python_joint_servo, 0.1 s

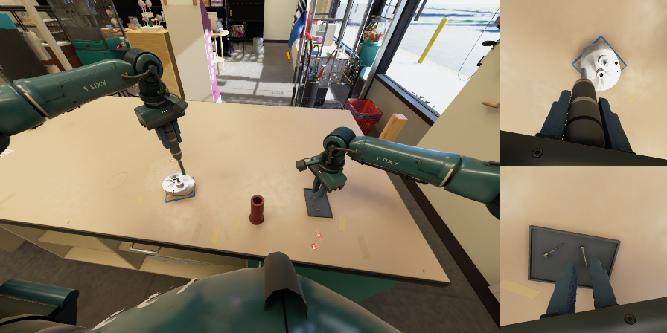R joints 79 34 -93 85 -99 80 -64, 509 -163 37, 1 0 -100, 90 44 0, 18. L joints 96 51 -90 84 -88 94 -90, 522 310 191, 1 1 -100, -84 54 0, 32. Torso joints 338. Base. Camera 110 11 511, 72 10 -69, 14 -99 0
right.servo_j([1.371, 0.593, -1.617, 1.492, -1.732, 1.397, -1.109])
right.gripper.move(0.018)
left.servo_j([1.668, 0.886, -1.570, 1.464, -1.528, 1.645, -1.566])
left.gripper.move(0.032)
torso.move(0.338)
base.move(0.000, 0.000, 0.000)

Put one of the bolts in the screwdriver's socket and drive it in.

right.servo_j([1.371, 0.591, -1.617, 1.490, -1.731, 1.398, -1.109])
left.servo_j([1.659, 0.889, -1.574, 1.465, -1.528, 1.637, -1.569])
left.gripper.move(0.000)
